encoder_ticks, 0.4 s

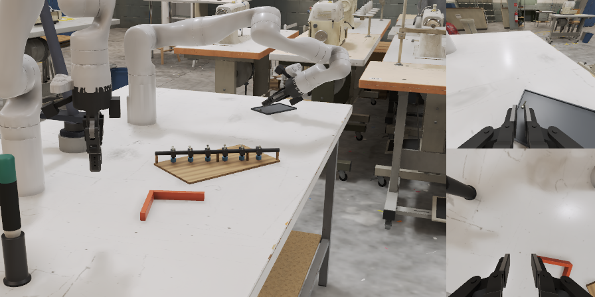R joints 3 14 37 121 -12 48 68, 349 -481 931, 0 -1 -100, -45 89 -1, 34. L joints -3 81 49 52 -10 101 -129, 435 607 805, -81 19 -55, 23 97 0, 11. Camera 946 -1485 1326, -30 90 -31, 95 32 1
2078,2213,2468,3427,1915,2589,2824,34,2019,2968,2610,2638,1933,3199,580,11

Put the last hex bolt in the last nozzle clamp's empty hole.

2078,2213,2467,3427,1915,2589,2824,34,2009,2981,2610,2623,1934,3204,580,11
